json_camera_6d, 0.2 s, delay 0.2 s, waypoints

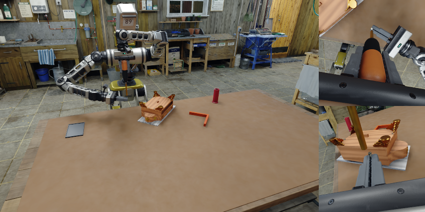R -220 -44 1298, 99 12 8, 2 43 -90, 2. L -213 -221 1218, 0 90 43, -96 13 -26, 33. Base. Camera 1407, 0 -90 -44
{"right": {"position": [-0.220, -0.044, 1.298], "rotation": [0.139, -0.894, -0.425, 0.023, 0.432, -0.902], "gripper": 0.002}, "left": {"position": [-0.213, -0.221, 1.218], "rotation": [0.285, 0.416, -0.864, -0.959, 0.127, -0.255], "gripper": 0.033}, "base": [0.000, 0.000, 0.000]}

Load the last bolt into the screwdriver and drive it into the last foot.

{"right": {"position": [-0.221, -0.045, 1.298], "rotation": [0.150, -0.893, -0.424, 0.027, 0.433, -0.901], "gripper": 0.000}, "left": {"position": [-0.211, -0.209, 1.217], "rotation": [0.283, 0.411, -0.867, -0.959, 0.133, -0.251], "gripper": 0.000}, "base": [0.000, 0.000, 0.000]}
